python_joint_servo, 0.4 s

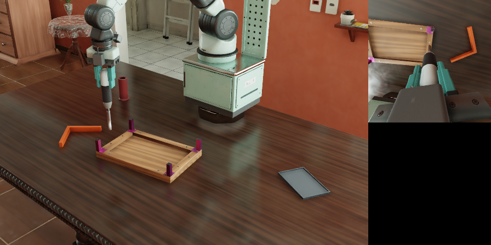R joints 16 34 7 98 -5 49 -33, 493 -122 257, 0 0 -100, 44 -90 0, 33. Camera 1365 983 815, -67 -58 -46, -65 76 0
arm.servo_j([0.271, 0.587, 0.118, 1.704, -0.082, 0.857, -0.574])
arm.gripper.move(0.033)

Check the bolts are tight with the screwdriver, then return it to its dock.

arm.servo_j([0.294, 0.551, 0.117, 1.805, -0.082, 0.791, -0.592])
arm.gripper.move(0.000)
